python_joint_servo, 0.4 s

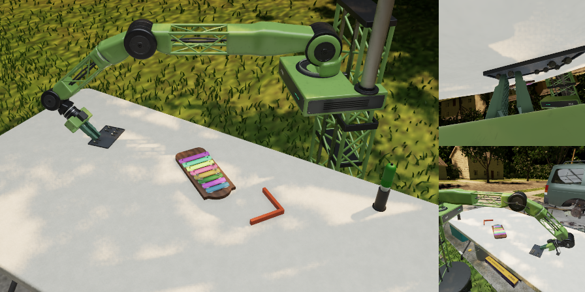R joints 9 85 45 17 97 17, 964 -65 13, -65 40 -64, -52 -86 -1, 14. Torso joints 791. Base. Camera 732 1566 1123, -14 -80 -59, -99 17 1
arm.servo_j([0.151, 1.479, 0.793, 0.301, 1.699, 0.297])
arm.gripper.move(0.014)
torso.move(0.791)
base.move(0.000, 0.000, 0.000)

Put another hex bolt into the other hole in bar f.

arm.gripper.move(0.002)
